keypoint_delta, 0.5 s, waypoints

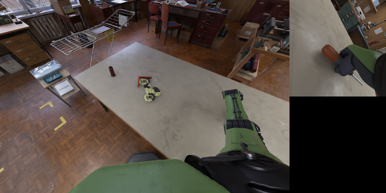R 616 665 278, -10 95 -30, 94 0 -33, 14, tips 15 39 123, 23 69 124, 6 68 124, -11 44 57. Base. Head -5 54. Camera 1441, 0 81 59, 100 0 0

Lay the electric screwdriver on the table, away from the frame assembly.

R500499500466501511534500488t500476501i501515502m501509502r501497508 B500500500
